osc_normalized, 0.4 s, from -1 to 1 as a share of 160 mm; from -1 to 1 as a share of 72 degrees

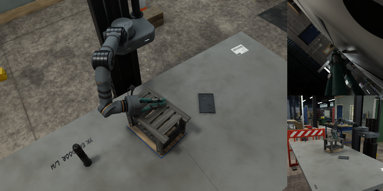R 579 -66 231, 26 93 -26, -6 -25 -97, 9. Base. Camera 1176 -459 1242, -54 26 -80, 53 84 -8

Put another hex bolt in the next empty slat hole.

[0.000, -0.001, -0.027, 0.000, 0.000, 0.000, 0.88, 0.000, 0.000, 0.000]
